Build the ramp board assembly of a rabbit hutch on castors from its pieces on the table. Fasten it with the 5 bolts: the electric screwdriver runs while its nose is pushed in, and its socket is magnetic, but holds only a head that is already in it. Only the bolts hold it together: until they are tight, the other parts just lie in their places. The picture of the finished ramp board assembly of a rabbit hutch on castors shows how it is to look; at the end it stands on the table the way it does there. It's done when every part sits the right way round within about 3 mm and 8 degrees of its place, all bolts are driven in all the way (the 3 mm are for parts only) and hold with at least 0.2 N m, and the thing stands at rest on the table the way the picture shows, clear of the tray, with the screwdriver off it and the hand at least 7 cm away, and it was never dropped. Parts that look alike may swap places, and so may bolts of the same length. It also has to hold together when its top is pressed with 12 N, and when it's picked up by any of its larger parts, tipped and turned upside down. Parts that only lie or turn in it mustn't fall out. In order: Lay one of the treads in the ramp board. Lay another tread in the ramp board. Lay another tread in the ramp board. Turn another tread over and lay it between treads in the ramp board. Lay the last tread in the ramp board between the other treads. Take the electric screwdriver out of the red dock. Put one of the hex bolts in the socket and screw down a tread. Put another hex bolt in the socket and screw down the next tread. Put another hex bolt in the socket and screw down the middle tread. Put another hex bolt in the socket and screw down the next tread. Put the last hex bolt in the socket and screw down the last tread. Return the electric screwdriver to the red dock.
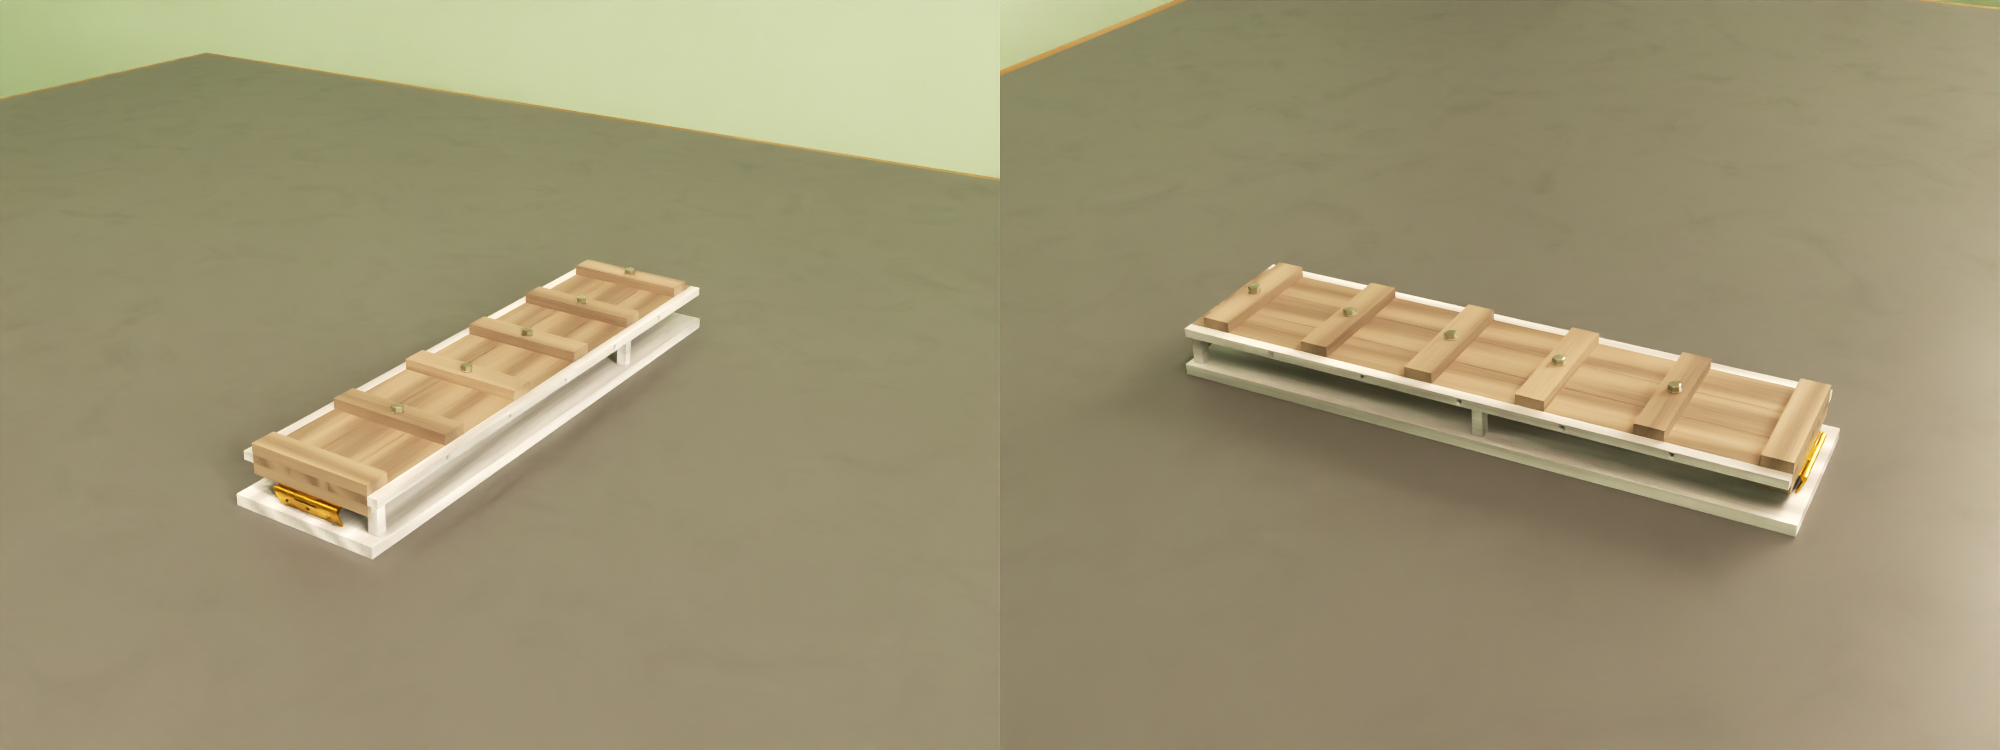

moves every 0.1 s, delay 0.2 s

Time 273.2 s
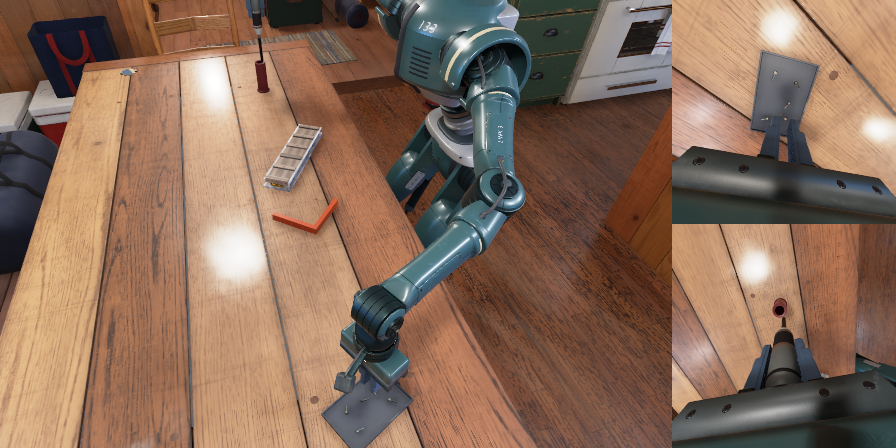C544 R434635644499600501597501526031e508593643 L515689343500600500438500579011e568627395

R526497455 L500528500
R527498455e509501505 L500521500
R526499456 L500514500
R526498456 L500509500
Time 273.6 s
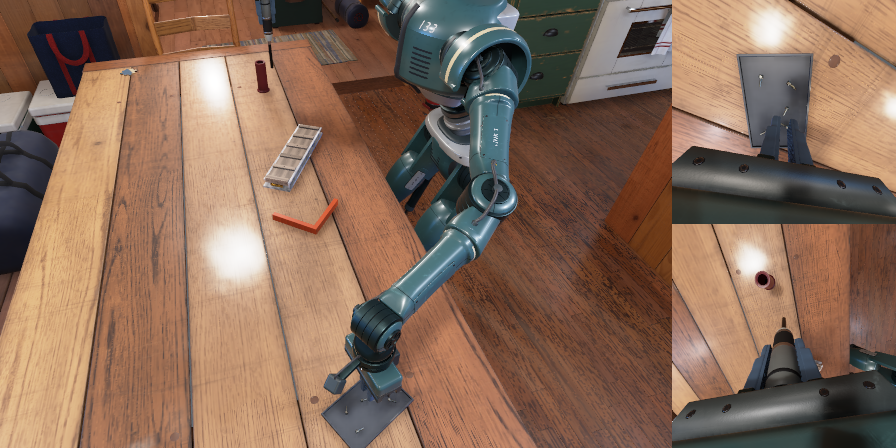C544 R446634626499600501597501526031e515597648 L515700343501600500454500589011e566631397

R526498456 L500508500
R527498455
R528498455 L500502500
R527499455
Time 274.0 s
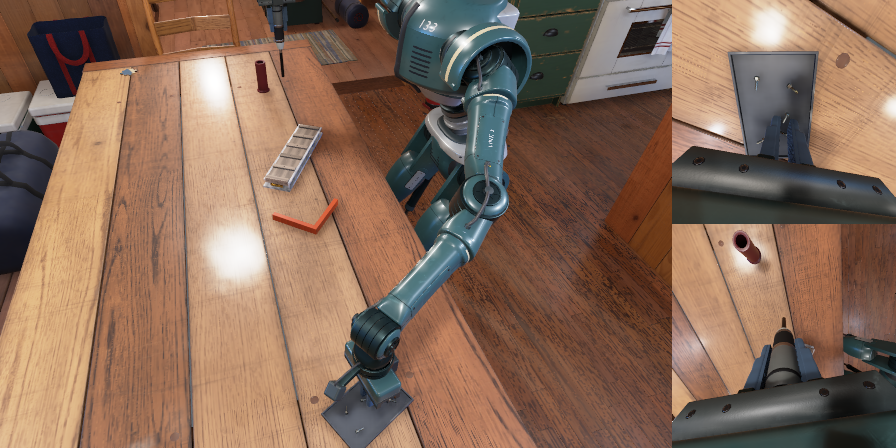C544 R457633607499600501597501526031e517596649 L515705343501600500454501589011e563632398

R526498455e489487492
R527498455
R527497455
R526498455
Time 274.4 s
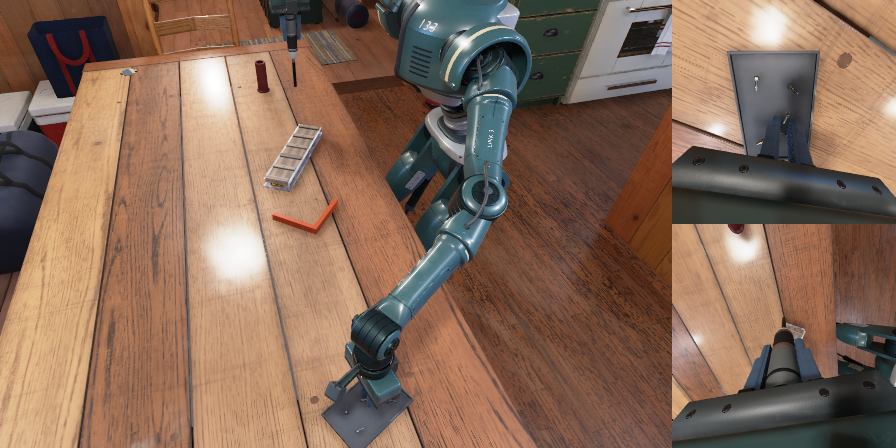C544 R469633588499600501597501526031e513593646 L515705343501600500454501589011e563632398

R525498455
R524499458e480479478
R522499462
R517499472
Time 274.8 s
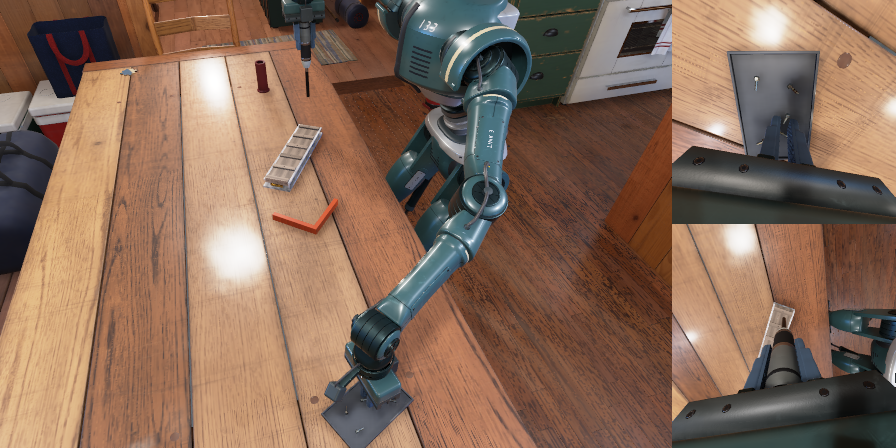C544 R480632569499600501597501526031e505586639 L515705343501600500454501589011e563632398

R511500482
R505500491
R502499496499500500500
hold
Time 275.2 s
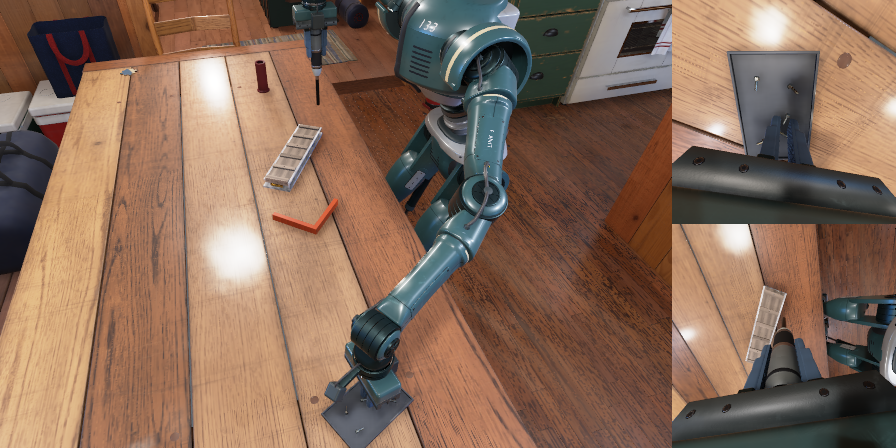C544 R487632557499600501597501526031e499579631 L515705343501600500454501589011e563632398

R500499500
hold
hold
hold
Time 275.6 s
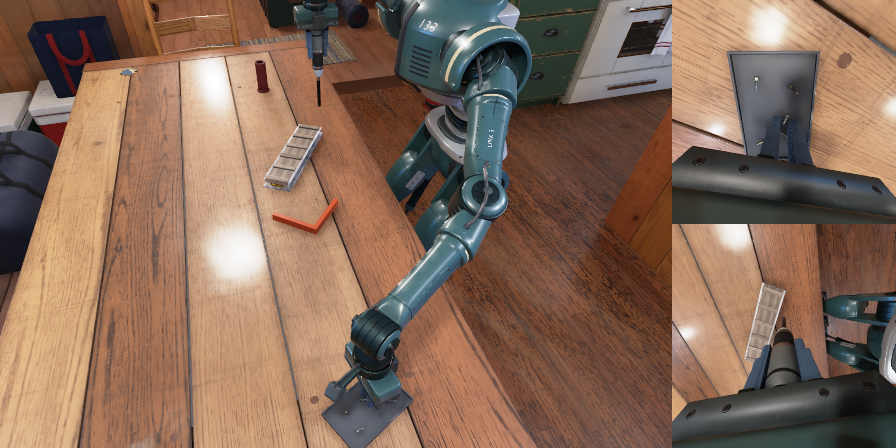C544 R488632557499600500597501526031e498579631 L515705343501600500454501589011e563632398

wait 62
L500501500500500500497
hold
L500501500500500500497
hold
hold
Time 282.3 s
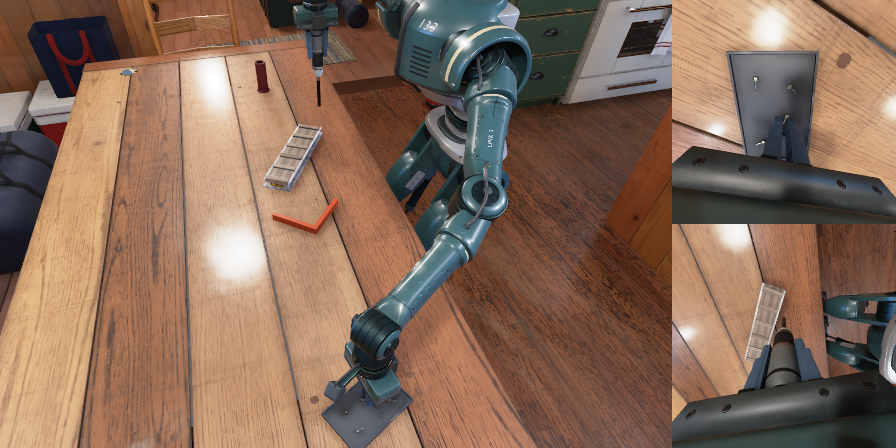C544 R487632557499600500597501526031e498579631 L515705343501600500454500589003e563632398

hold
L501501499500500500497
hold
hold
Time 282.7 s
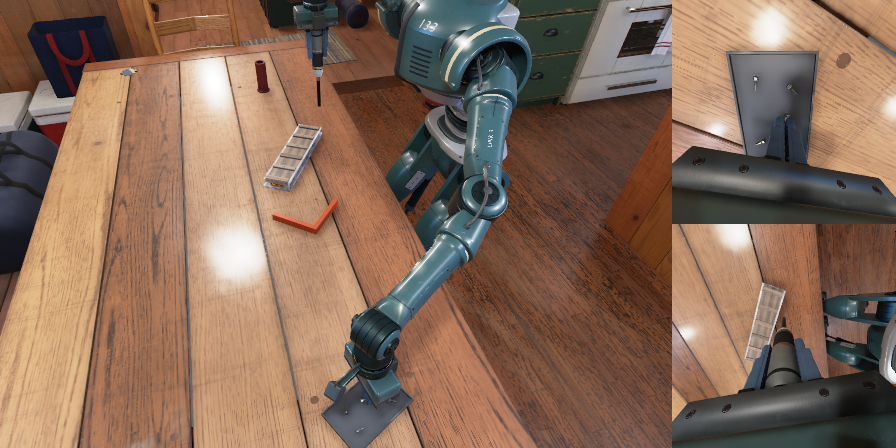C544 R487632557499600500597501526031e498579631 L515705343501600500454500589002e563632398

L500501500500500500504
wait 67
R500499501 L500496500
R499499502 L500489500
R497499505 L500478502
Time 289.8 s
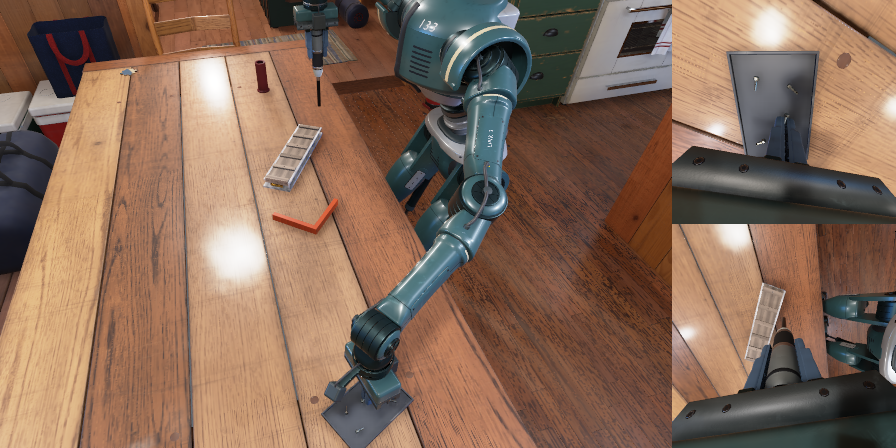C544 R487632557499600500597501526031e498579631 L515705343501600500454500589002e563632398

R496499508 L499467506501501501500
R495499511 L497468518502504503500
R494499514 L494479534503507506500
R493499516 L491490546505509509500
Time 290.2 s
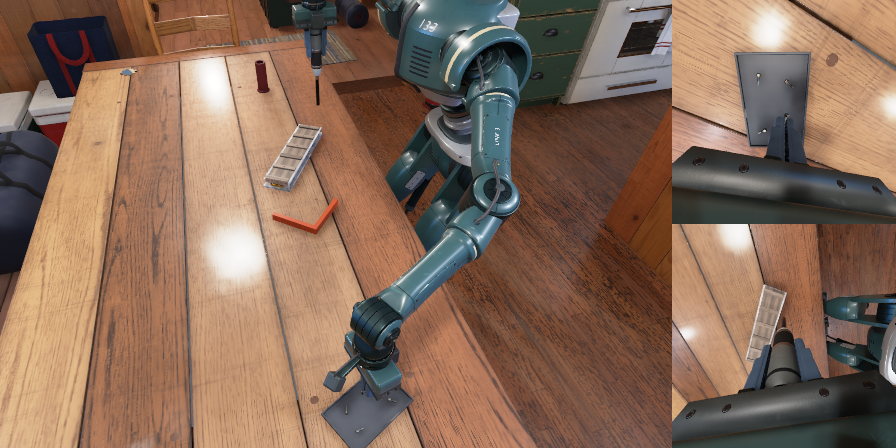C544 R486632559499600500597501526031e500580632 L515696344500600500454500589002e568629396

R492499517 L490495551506510510500
R492499517 L490498553506510510500
R493499515 L489499553506510509500
R494499512 L489498552506510509500
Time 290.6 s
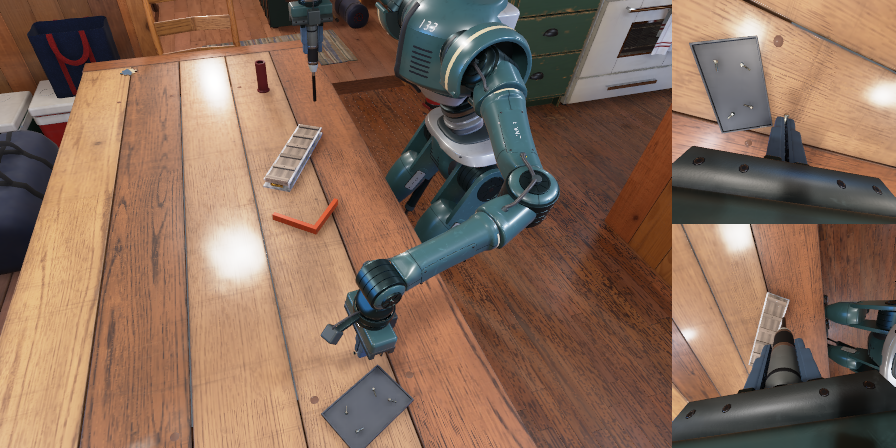C544 R483632565499600500597501526031e503584637 L511690362489599506466491594002e583624393

R495499509 L490498553506510510500
R497499506 L490499552506510510500
R498499503 L490498551506510510500
R499499502 L490498552506511510500
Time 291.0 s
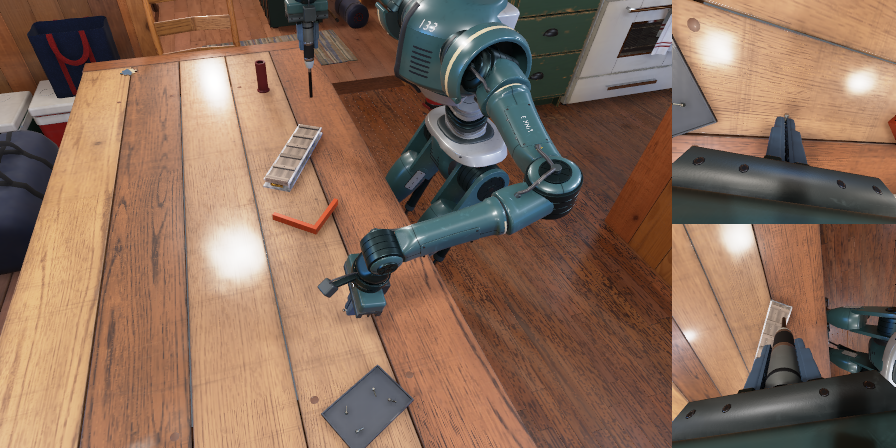C544 R481632571499600500597501526031e506587640 L506689385477596516483480596002e590618393

L491497552505510510500
R500499500 L491497553505510510500
L492498552506510509500
L492498551506511509500
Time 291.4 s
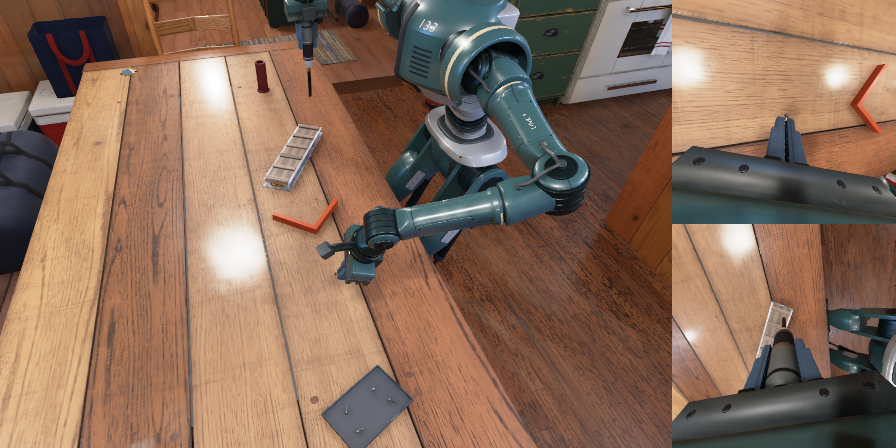C544 R480632572499600500597501526031e507587641 L502689408467590527501471596002e592616393

L491498550505511510500
L491498551505510510500
L492497553505510509500
L492497553505510509500
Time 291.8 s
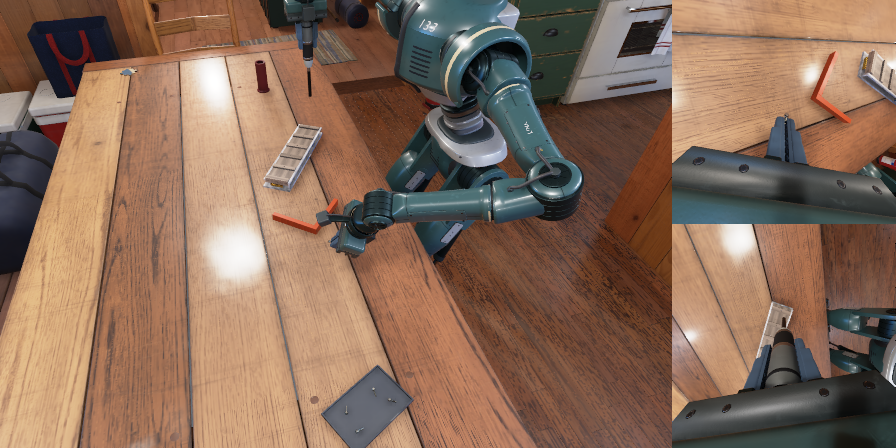C544 R480632572499600500597501526031e507587641 L498688430460583540521466592002e591621394

L492497551505510510500
L492498552506510510500
L491498552505510509500
L491497552505510509500
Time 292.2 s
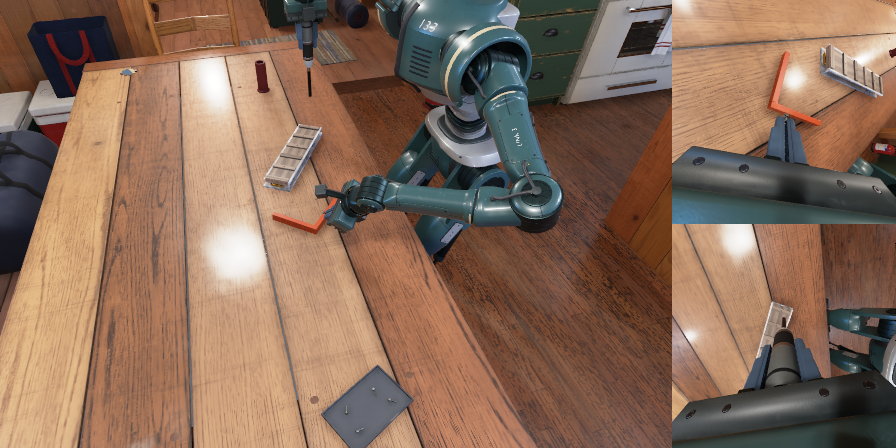C544 R480632572499600500597501526031e507587641 L494687453456573552539463584002e587632396

L492497551505510509500
L493497551505510510500
L493497552505510510500
L493497551505510509500
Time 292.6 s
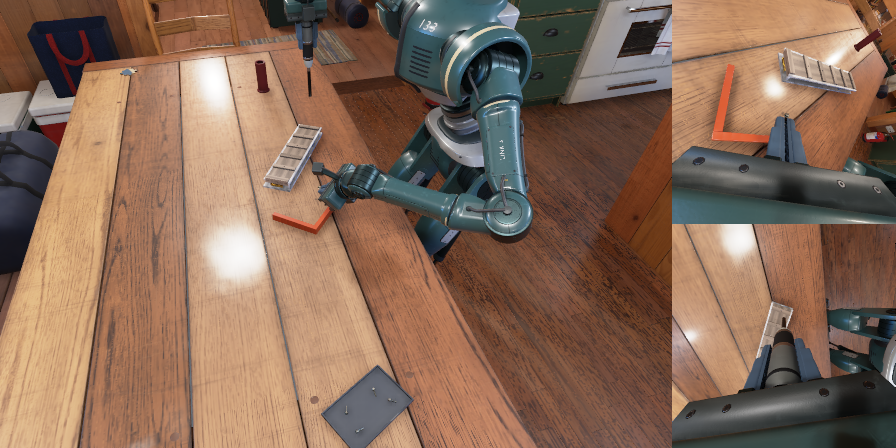C544 R480632572499600500597501526031e507587641 L490686476456563564557464574002e580645403

L492497551505510509500
L492497551505510509500
L493497551505510510500
L494497550505510510500
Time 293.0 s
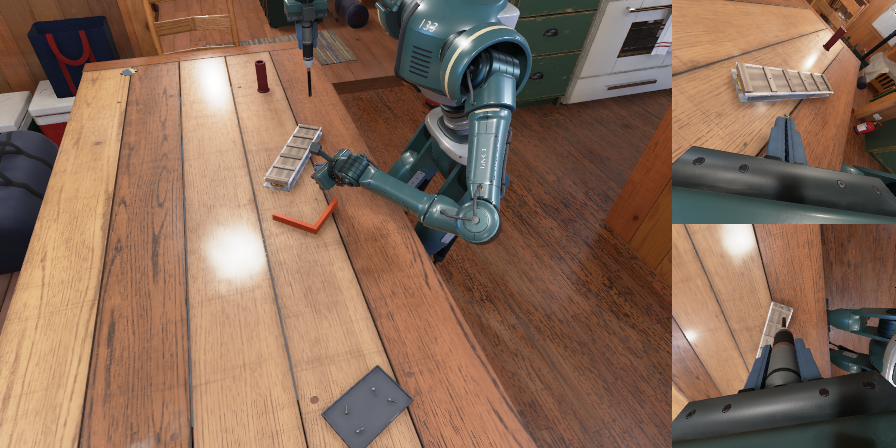C544 R480632572499600500597501526031e507587641 L487684499459551575572468561002e571658413

L494497551505510509500
L493496552505510509500
L493496551505510509500
L494497550505510509500
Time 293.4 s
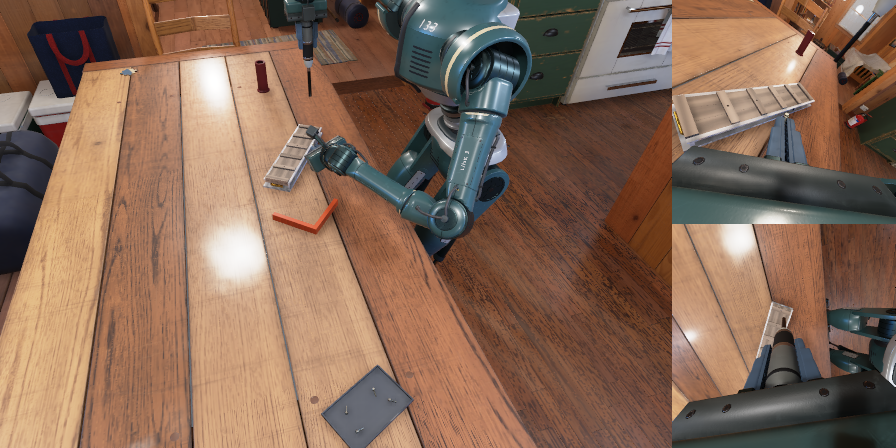C544 R480632572499600500597501526031e507587641 L484683522465540585585475547002e561666426

L495498549505510509500
L494498550505510510500
L494497551505510510500
L495497549505509509500
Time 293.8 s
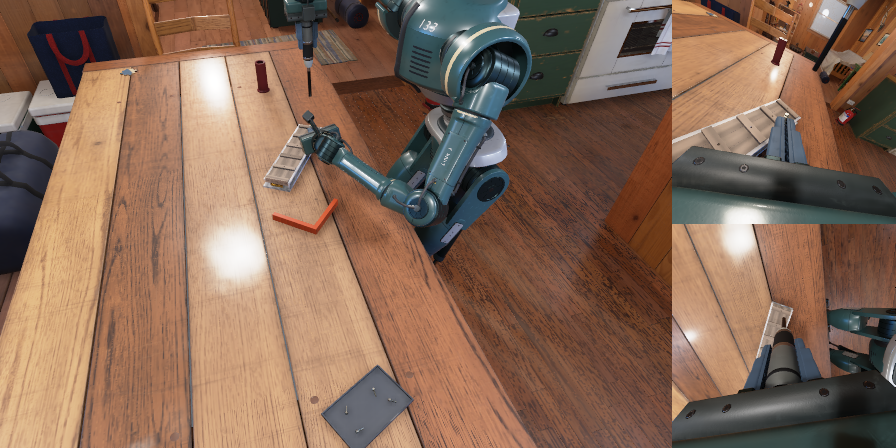C544 R480632572499600500597501526031e507587641 L481682544474529592594484532002e550671441

L495498545504509508500
R500502500 L496498535503507507500
R500507500 L497498523502504505500
R501510500 L499500512501502502500
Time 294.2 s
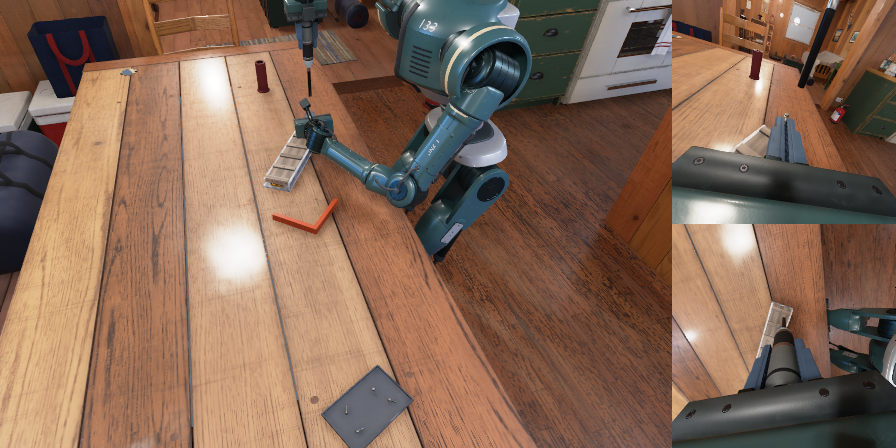C544 R480632572499600500597501526031e507587641 L479681565485519597599496517002e542672460

R501510499 L499500504501501501500
R500507499 L500500500
hold
hold
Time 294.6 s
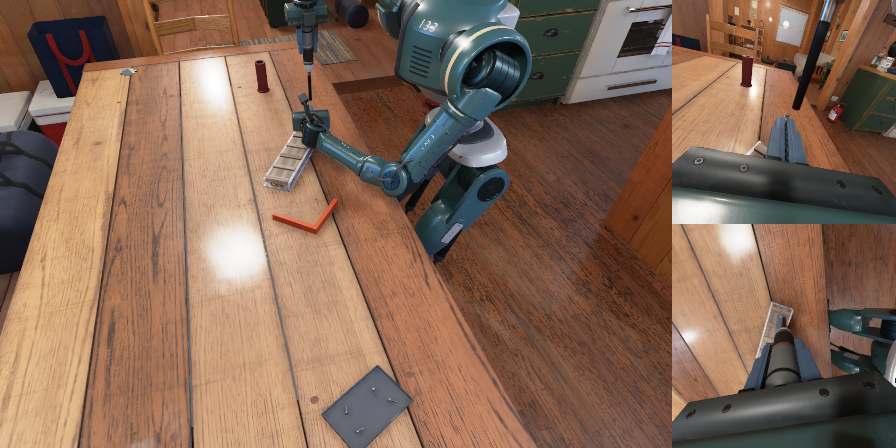C544 R480636572499600500597501526031e507589641 L478681572488516598599500512002e540671467

hold
R500499500
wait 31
R499500500
R497501500e500496499
R496501500
R495501500
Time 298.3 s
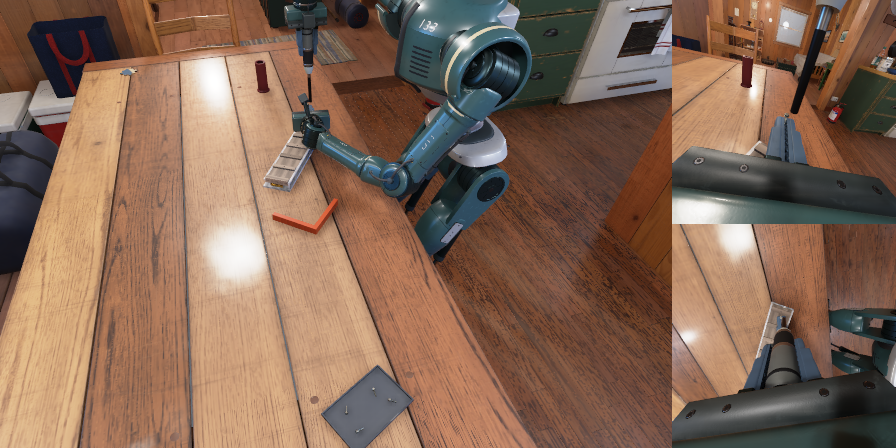C544 R480637572499600500597501526031e507589641 L478680572488516598599500512002e540671467

R497502501
R499502501
R500502500
hold
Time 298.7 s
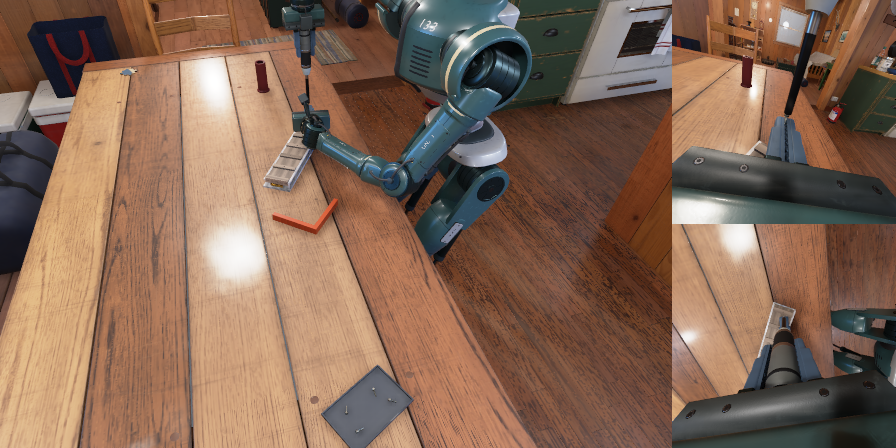C544 R478638572499600500597501526031e506588641 L478681572488516598599500512002e540671467

R500501500
hold
hold
hold
hold
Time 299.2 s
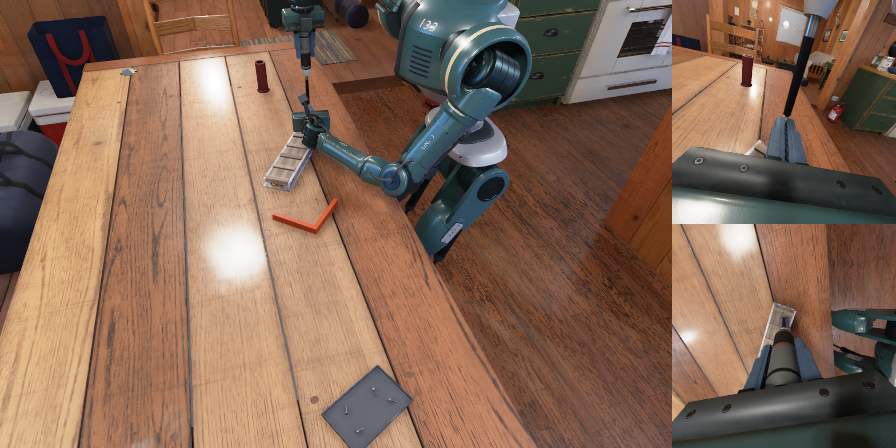C544 R478638572499600500597501526031e506589641 L478681572488516598599500512002e540671467

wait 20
R500501500500499500500
R500500500500493501500
R500500500500486501500
R500500500500482500500
R500500500500480500500 L500499500
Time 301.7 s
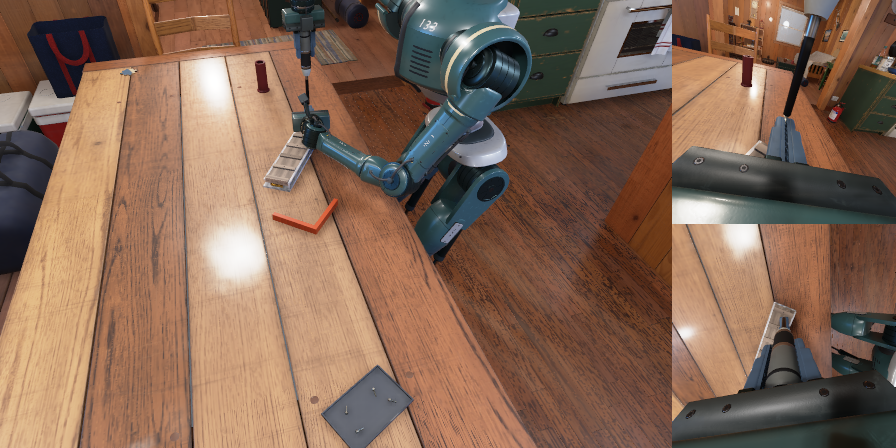C544 R478638572499600500594501533031e506589641 L478681572488516598599500512001e540671467

R501500500500480501500
R501500500500480501500
R500500500500480501500
R500500500500481500500
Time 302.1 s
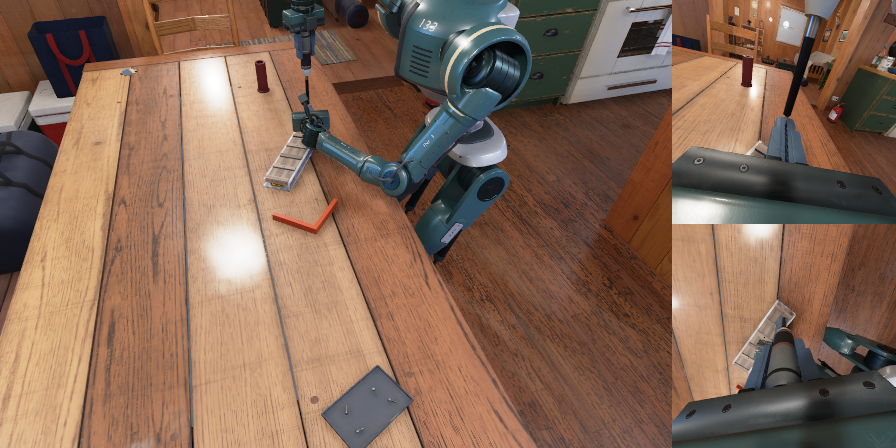C544 R478638572498600500581502559031e506589641 L478681572488516598599500512001e540671467

R500500500500481500500
R500500500500481501500
R500500500500480501500e502499501
R500500500500480501500
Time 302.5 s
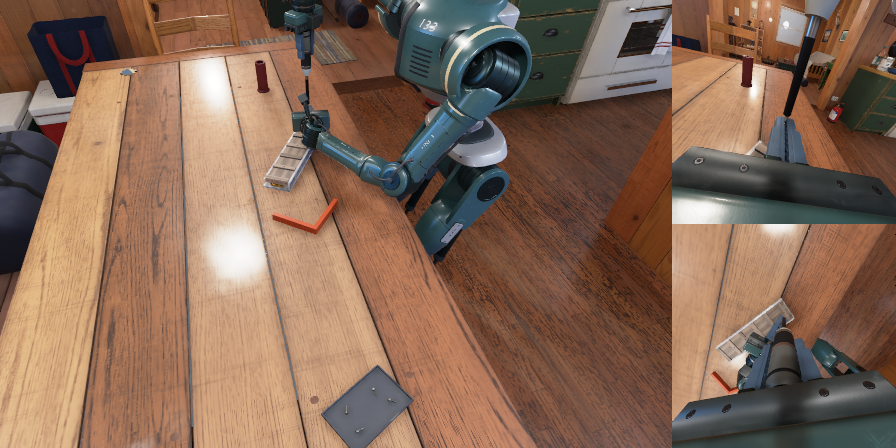C544 R478638572498600499560502580031e506590641 L478681572488516598599500512001e540671467

R500500500500481501500
R500500500500482501500
R500501500500489500500
hold
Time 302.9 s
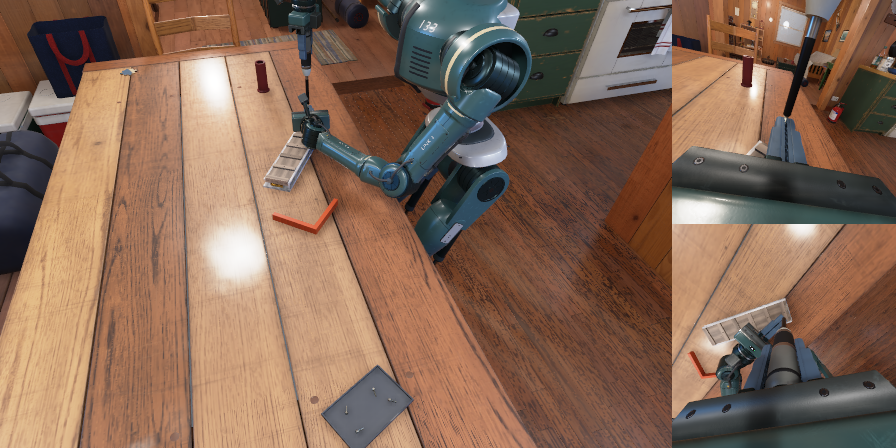C544 R478638572498600499534502594031e507590641 L478681572488516598599500512001e540671467

hold
hold
hold
hold
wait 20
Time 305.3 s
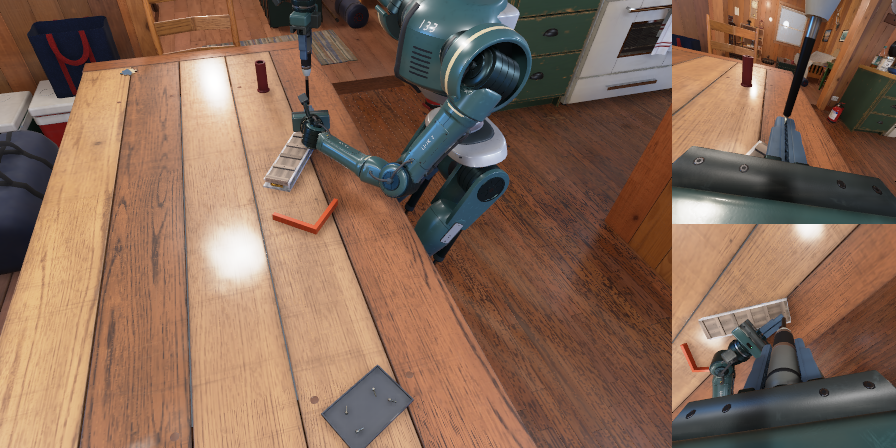C544 R478638572498600499528502596031e507590641 L478681572488516598599500512002e540671467

hold
R500500500499503501500
R500500500499511500500
R499500500500517500500
R499500499500519500500
R500500499500519500500
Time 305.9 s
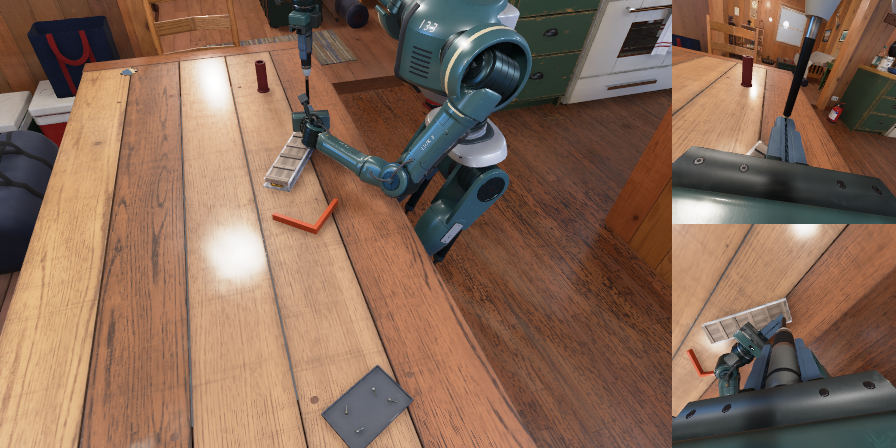C544 R478638572498600498538502592031e507591642 L478681572488516598599500512001e540671467

R500500500500519500500e500496500
R500500500500519500500
R500500500500520500500
R500500500500520500500
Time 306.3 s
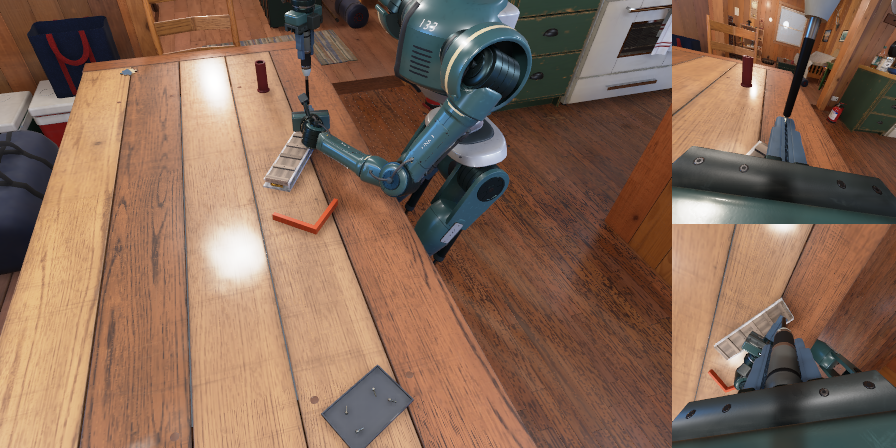C544 R478638572499600499563502578031e506590641 L478680572488516598599500512001e540671467

R499499500500519500500
R499499500500519500500
R499499500500520500500
R500499500500520500500
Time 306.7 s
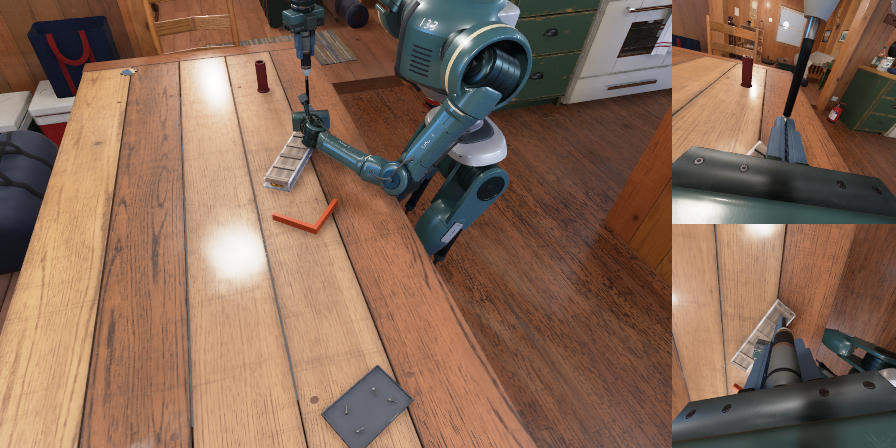C544 R478638572499600500583501556031e506589641 L478680572488516598599500512002e540670467

R500499500501519500500
R500499500501515500500
R500500500500508500500
hold
